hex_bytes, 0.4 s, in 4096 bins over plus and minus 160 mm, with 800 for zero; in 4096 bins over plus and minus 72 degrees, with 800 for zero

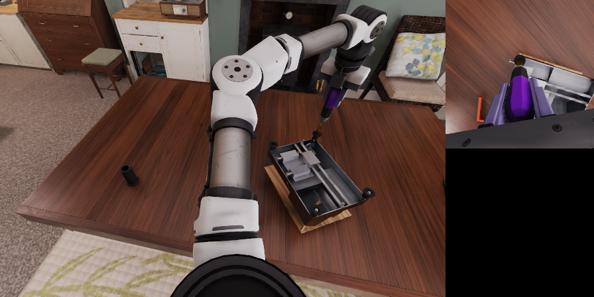R 345 384 551, 9 99 9, 74 0 -67, 29. Base. Head 11 48. Camera 694, 0 74 67, 100 0 0

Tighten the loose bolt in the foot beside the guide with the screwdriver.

8B67FA8027FC744803D85800800800800800
